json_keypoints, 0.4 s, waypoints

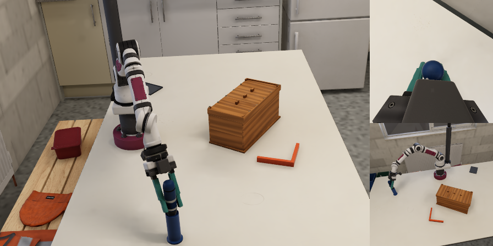R 208 -584 133, 25 -43 -87, -87 -50 0, 34. Camera 363 -1603 975, -8 87 -49, 100 5 -8
{"arm": {"points": [177.7, -532.6, 237.2, 231.0, -570.8, 133.2, 184.6, -597.7, 133.1]}}

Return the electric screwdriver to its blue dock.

{"arm": {"points": [178.2, -532.5, 237.1, 242.4, -564.2, 132.9, 173.5, -604.1, 133.0]}}
